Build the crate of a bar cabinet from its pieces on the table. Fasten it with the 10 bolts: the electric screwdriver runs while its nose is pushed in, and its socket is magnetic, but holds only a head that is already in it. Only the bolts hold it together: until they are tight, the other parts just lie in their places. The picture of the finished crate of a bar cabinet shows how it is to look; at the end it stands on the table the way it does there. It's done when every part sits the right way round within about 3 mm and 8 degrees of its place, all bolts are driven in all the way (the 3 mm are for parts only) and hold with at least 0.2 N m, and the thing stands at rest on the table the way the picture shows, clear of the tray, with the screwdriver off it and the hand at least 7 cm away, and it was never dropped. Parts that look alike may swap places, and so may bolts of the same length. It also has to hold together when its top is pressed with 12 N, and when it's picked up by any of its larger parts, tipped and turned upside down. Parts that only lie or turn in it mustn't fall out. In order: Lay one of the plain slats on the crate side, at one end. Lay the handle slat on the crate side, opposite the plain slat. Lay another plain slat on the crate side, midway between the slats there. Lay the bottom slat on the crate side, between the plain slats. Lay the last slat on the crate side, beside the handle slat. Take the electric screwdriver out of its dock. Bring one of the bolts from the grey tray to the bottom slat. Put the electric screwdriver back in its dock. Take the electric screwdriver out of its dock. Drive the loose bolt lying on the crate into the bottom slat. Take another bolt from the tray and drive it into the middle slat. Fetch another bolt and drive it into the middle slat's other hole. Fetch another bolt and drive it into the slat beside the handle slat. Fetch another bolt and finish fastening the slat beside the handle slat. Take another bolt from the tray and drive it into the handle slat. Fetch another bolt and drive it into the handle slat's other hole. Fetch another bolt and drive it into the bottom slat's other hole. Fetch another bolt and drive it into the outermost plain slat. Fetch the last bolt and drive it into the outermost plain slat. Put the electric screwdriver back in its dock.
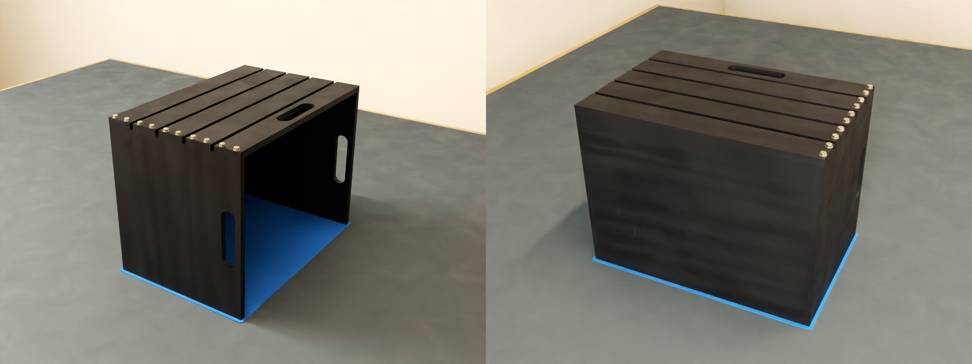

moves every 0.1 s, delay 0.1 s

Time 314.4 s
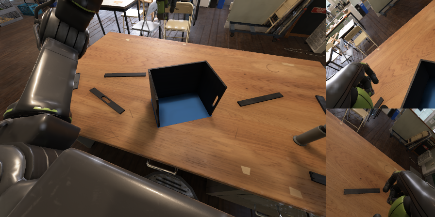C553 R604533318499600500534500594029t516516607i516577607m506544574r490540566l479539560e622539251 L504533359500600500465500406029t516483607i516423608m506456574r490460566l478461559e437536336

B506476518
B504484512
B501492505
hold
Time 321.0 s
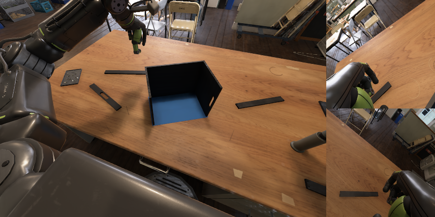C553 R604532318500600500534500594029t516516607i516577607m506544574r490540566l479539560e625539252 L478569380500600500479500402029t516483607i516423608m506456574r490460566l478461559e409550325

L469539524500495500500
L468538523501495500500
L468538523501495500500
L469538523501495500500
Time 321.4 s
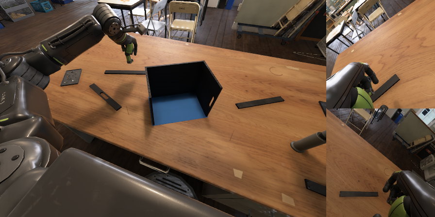C553 R604532318500600500534500594029t516516607i516577607m506544574r490540566l479539560e625539252 L462588392500600500486500401029t516483607i516423608m506456574r490460566l478461559e402557320

L470539523501495500500
L470539522500495500500
L472537521500496500500
L476532518501496500500
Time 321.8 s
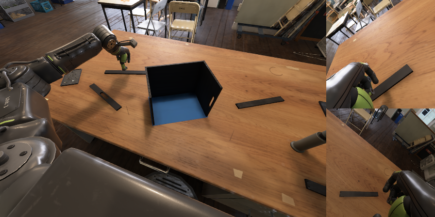C553 R604532318500600500534500594029t516516607i516577607m506544574r490540566l479539560e625539252 L449605403500600499494499400029t516483607i516423608m506456574r490460566l478461559e400562318

L482524513
L489514507501498500500
L496505503
hold
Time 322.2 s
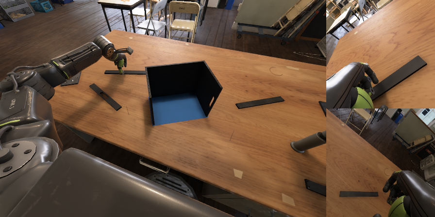C553 R604532318500600500534500594029t516516607i516577607m506544574r490540566l479539560e625539252 L442615408500600500497500400029t516483607i516423608m506456574r490460566l478461559e401565318

hold
L500498499
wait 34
L500499500
L498502504
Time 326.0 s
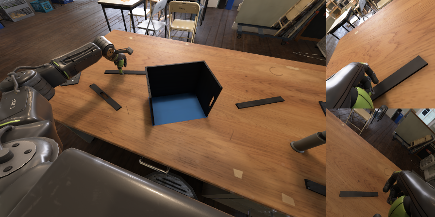C553 R604532318500600500534500594029t516516607i516577607m506544574r490540566l479539560e625539252 L442615408500600500497500400029t516483607i516423608m506456574r490460566l478461559e401566318

L496506509
L494510515
L492513518
L494515517
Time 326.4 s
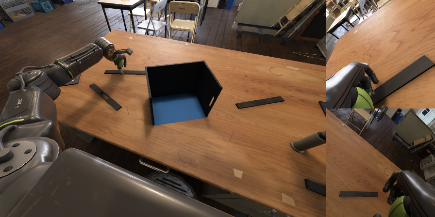C553 R604532318500600500534500594029t516516607i516577607m506544574r490540566l479539560e625539252 L440619413500600500497500400029t516483607i516423608m506456574r490460566l478461559e404567320

L497516511500500501500
L499514504
L499511500
L500507499
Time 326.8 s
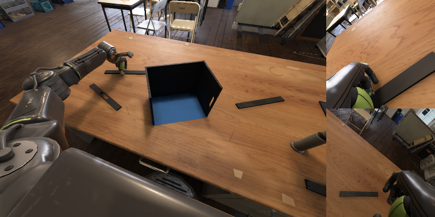C553 R604532318500600500534500594029t516516607i516577607m506544574r490540566l479539560e625539252 L439626417499600499497499400029t516483607i516423608m506456574r490460566l478461559e409570323

L501504500
hold
L500500499
Lt500499500i500502500
Lt502487500i502512501
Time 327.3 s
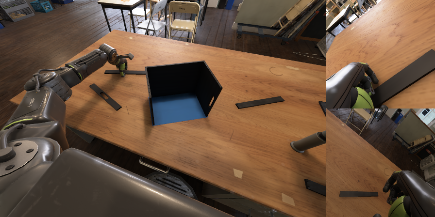C553 R604532318500600500534500594029t516516607i516577607m506544574r490540566l479539560e625539252 L439627418499600500497500400029t516483607i516423607m506456574r490460566l478461559e410571323

hold
Li501512500
Lt499503499i499500499
Lt499502498i500503498m500500498r500500499l501500499
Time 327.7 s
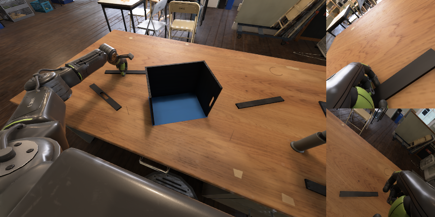C553 R604532318500600500534500594029t516516607i516577607m506544574r490540566l479539560e625539252 L439627418500600500497500400015t517474608i517432608m506456574r490460566l478461559e410571323

Lt500498497i501505497m500500497r500500497l501500497
Lt500496498m500500497
Lt501492498i501507498m500500497r500500497l501500497
Li501508498m500500497r500500497l501499498
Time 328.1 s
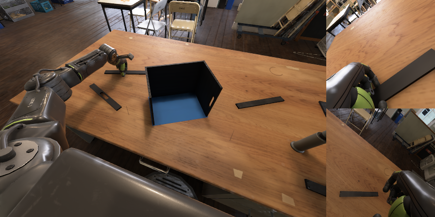C553 R604532318500600500534500594029t516516607i516577607m506544574r490540566l479539560e625539252 L439628418499600500497500400016t517476606i517433607m506456571r490460563l479461557e410571323

Lm500500497l501500498
Lm500500497r500499497l500500498
Lm500500497l500500498
Lm500500497r500499497l500500498
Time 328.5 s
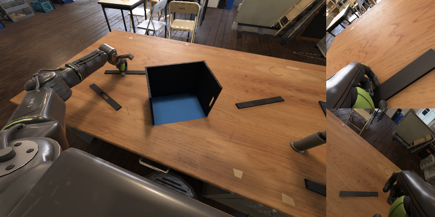C553 R604532318500600500534500594029t516516607i516577607m506544574r490540566l479539560e625539252 L439627418499600500497500400016t517475607i517433607m506456568r490460560l479461554e410571323

Lm500500497l500499498
Lr500499498
Lm500499498
Lr500499499l500499499
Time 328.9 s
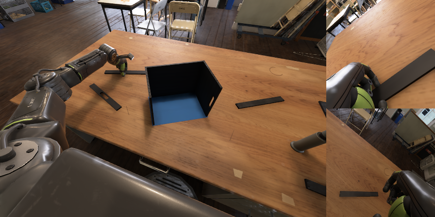C553 R604532318500600500534500594029t516516607i516577607m506544574r490540566l479539560e625539252 L439627418499600500497500400016t517475607i517433607m506456563r490459557l478459552e410571323

Lr500499499
Ll500499499
Lr499499499
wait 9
R498501500 L500498499
R494504502502498499500e502500497 L500494499t500495498
R489509506504496498500e504500493 L500486500t500495498
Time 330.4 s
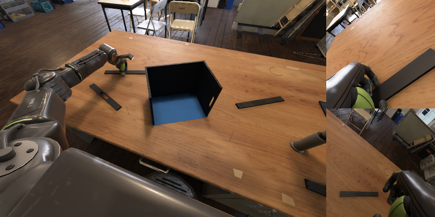C553 R604532318500600500534500594029t516516607i516577607m506544574r490540566l479539560e625539252 L439627418499600499497499400016t517475607i517433608m506455563r489457556l478458551e410571323

R483514510506494497500e504500491 L501477500i501507497
R478520513507493496500e503503494 L504471498
R475521514508492496500 L508468494500499500500
R474521515508491496500 L514465490
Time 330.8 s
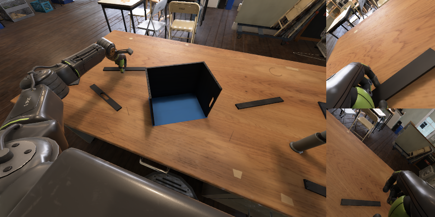C553 R596541324505599509525490596029t516516607i516577607m506544574r490540566l479539560e627541249 L440619417499600500498500400016t517475607i517433608m506455563r489457556l478458551e409569323

R474523515508491496500 L522465484500498500500
R474522515508491496500 L529462480500498500500
R475523515508491496500 L533462477500498500500
R476523515509491496500 L534464476500498500500
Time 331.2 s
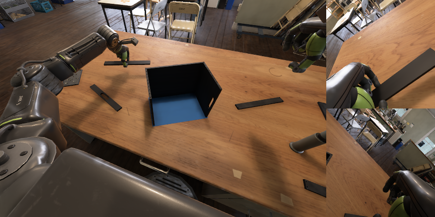C553 R585550331509597521511478597029t516516607i516577607m506544574r490540566l479539560e626546251 L450604411499600500500500400016t517475607i517433608m506455563r489457556l478458551e407564323

R476523514509492496500 L536466474499497500500
R475523514508492496500 L539469473499497500500e511489509
R475523515508491496500e495517509 L540471474500497500500
R475523515508491496500 L539474474500497500500
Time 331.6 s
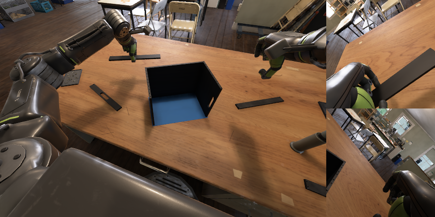C553 R574560339512593534497466594029t516516607i516577607m506544574r490540566l479539560e625552255 L465590400499600500505500400016t517475607i517433608m506455563r489457556l478458551e409559325

R476521515508492496500 L540473472500498500500
R479520512507493497500 L540476471499498500500
R486512508505495498500 L541475472500497500500
R492507504503497499500 L542476472500497500500
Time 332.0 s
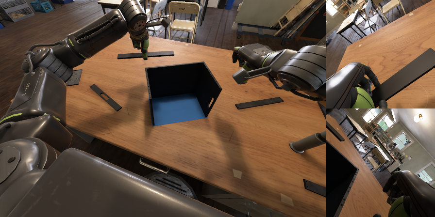C553 R565569345512589545485457589029t516516607i516577607m506544574r490540566l479539560e622560258 L482580388500600501509501400016t517475607i517433608m506455563r489457556l478458551e417555329

R497503501502499499500 L541478471500497500500
L541481470499497500500e534484510
L543486469499497500500e534475508
L541491470500497500500e531470504
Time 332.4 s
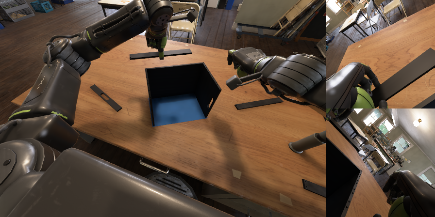C553 R563572346513587547483455588029t516516607i516577607m506544574r490540566l479539560e621563259 L500574376500600500513500401016t517475607i517433608m506455563r489457556l478458551e431553334

L536498474500497501500e528474502
L527502480e522479500
L516508489e511485499
L506515495e503494499
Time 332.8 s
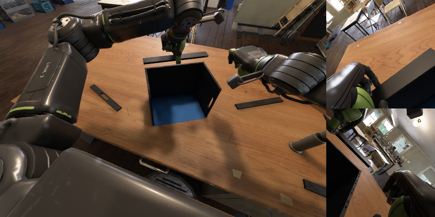C553 R563571346513587547483455588029t516516607i516577607m506544574r490540566l479539560e621562259 L514572367499600501517501401016t517475607i517433608m506455563r489457556l478458551e442539336

L501511498500500499500
L499506498e499498499
L499503498
hold
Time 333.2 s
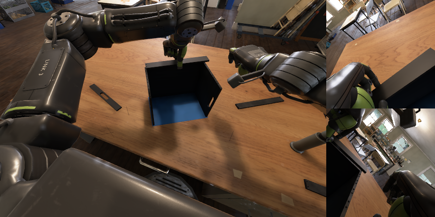C553 R563570346513587547483455588029t516516607i516577607m506544574r490540566l479539560e621561259 L515576366499600501517501401016t517475607i517433608m506455563r489457556l478458551e443537335

hold
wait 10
Lt499495498
hold
hold
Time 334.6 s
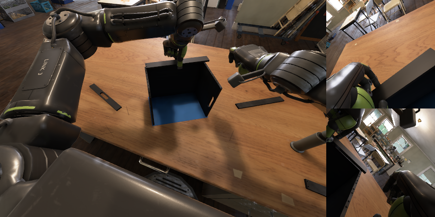C553 R563570346513587547483455588029t516516607i516577607m506544574r490540566l479539560e621561260 L515576366500600501517501401016t517475607i517433608m506455563r489457556l478458551e443536335

Lt500496498
hold
hold
hold
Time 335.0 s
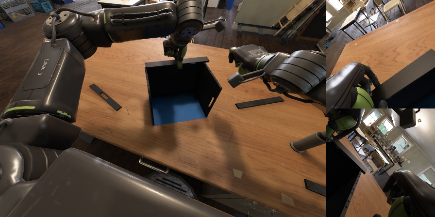C553 R563570346513587547483455588029t516516607i516577607m506544574r490540566l479539560e621561260 L515576366500600501517501401016t517475607i517433608m506455563r489457556l478458551e443536335

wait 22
L499500500
L498502500499500501500
L497503499
L498504499499500502500
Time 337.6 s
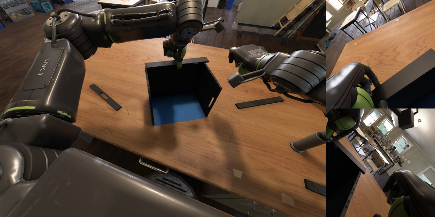C553 R563570346513587547483455588029t516516607i516577607m506544574r490540566l479539560e621561260 L515577366499600500517500401016t517475607i517433608m506455563r489457556l478458551e443537335

L498504500499500502500
L499503500499500502500
hold
L500500499
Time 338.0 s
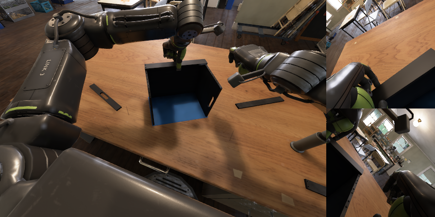C553 R563570346513587547483455588029t516516607i516577607m506544574r490540566l479539560e621561259 L514579366496600498517499401016t517475607i517433608m506455563r489457556l478458551e443537335

hold
hold
L499499499
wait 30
Lt499495498
hold
hold
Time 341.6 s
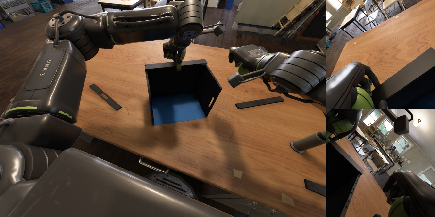C553 R563570346513587547483455588029t516516607i516577607m506544574r490540566l479539560e621561260 L514579366496600498517499401016t517475607i517433608m506455563r489457556l478458551e444537335

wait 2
Lt500496498
L499498498499500501500
hold
L499498499499501501500
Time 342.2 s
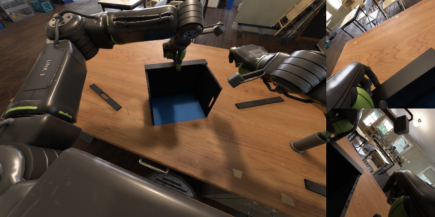C553 R563570346513587547483455588029t516516607i516577607m506544574r490540566l479539560e621561259 L514579366495600498517499401016t517475607i517433608m506455563r489457556l478458551e444537335

L499499499
hold
hold
L499499499500500501500
hold
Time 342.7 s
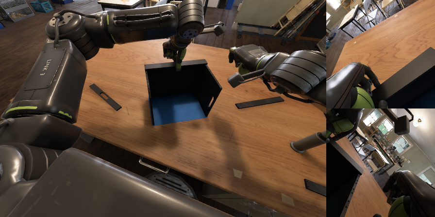C553 R563570346513587547483455588029t516516607i516577607m506544574r490540566l479539560e621561260 L514579366494600497516498401016t517475607i517433608m506455563r489457556l478458551e444537335

L500498499
L500498499500499500500
hold
hold
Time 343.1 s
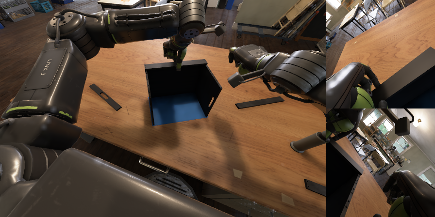C553 R563570346513587547483455588029t516516607i516577607m506544574r490540566l479539560e621561260 L514578366494600497517498401016t517475607i517433608m506455563r489457556l478458551e444537335

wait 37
L499500500500500501500t500495498
L500500500499500502500
L500500499
hold
hold
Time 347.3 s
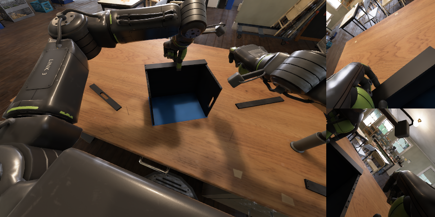C553 R563570346513587547483455588029t516516607i516577607m506544574r490540566l479539560e621561259 L514579366492600496517497401016t517475607i517433608m506455563r489457556l478458551e445537335

hold
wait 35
L499501499
L499502499501501499500
hold
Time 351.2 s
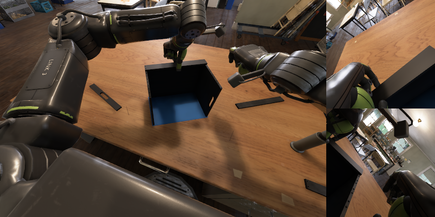C553 R563570346513587547483455588029t516516607i516577607m506544574r490540566l479539560e621561260 L514579366492600496517497401016t517475607i517433608m506455563r489457556l478458551e445537336

L500500499500500499500t499496498i501505498
Lt499499500i500502500
Lt500501500i500499500
Lt500504500i500497500
Lt500505501i500496500
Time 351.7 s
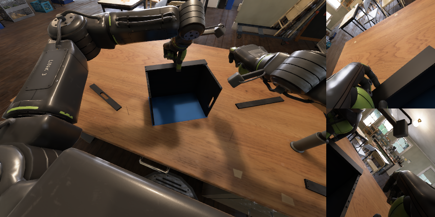C553 R563570346513587547483455588029t516516607i516577607m506544574r490540566l479539560e621561260 L514579366493600496516498401017t517476607i517433607m506455563r489457556l478458551e445538336

Lt500503500
Li499497500m500501502r500501502l500501502
Lt500499499m500501506r500501504l500501503
L499498499t499500499i499498500m500502507r501503505l500502506
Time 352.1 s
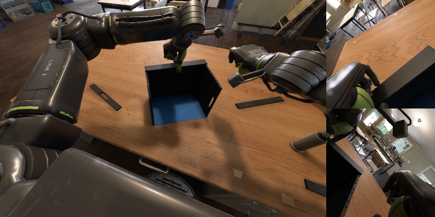C553 R563570346513587547483455588029t516516607i516577607m506544574r490540566l479539560e621561259 L514580366493600496516497401023t517480607i517429607m506456563r489457556l478459551e445538336

L499495499m500501507r501502507l501502506
L499490499t499504500i499495500m500500505r500501506l501501505
L500481499m500499504e501486498
L500474499r500500502e502475495
